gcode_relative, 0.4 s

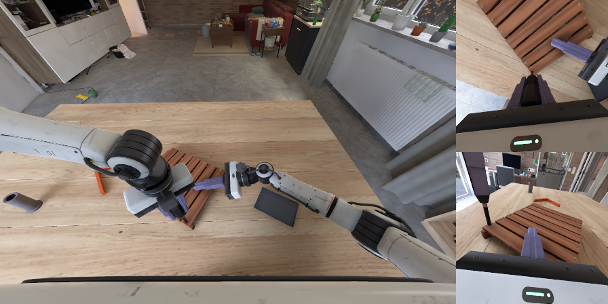R 420 116 51, -2 95 -33, 100 2 0, 0. L 297 142 138, 0 0 -100, 57 -82 0, 29. Base. Head 0 50. Camera 146 -1 582, 64 0 -77, 0 -100 0

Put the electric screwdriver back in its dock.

T1 G91 G1 X0.0 Y0.0 Z0.0 A0.0 B0.0 C0.0 S0.4
T2 G91 G1 X0.0 Y0.8 Z20.9 A0.0 B0.0 C0.0 S0.0
